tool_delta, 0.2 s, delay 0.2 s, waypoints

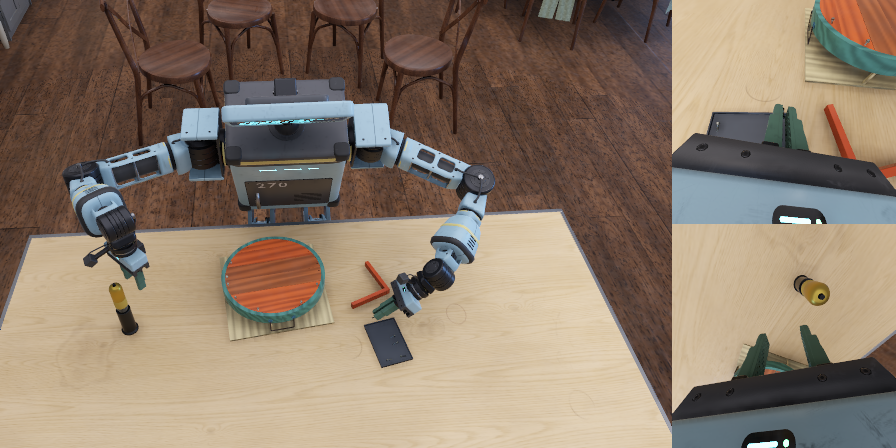R -492 1248 1008, 0 100 1, -77 -1 64, 44. L 157 1424 1039, -77 59 -22, -17 14 98, 6. Base. Camera 1495, 2 71 70, 100 -3 0

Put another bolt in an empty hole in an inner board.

R500499501501499501500 L522504495495496535494 B499500499
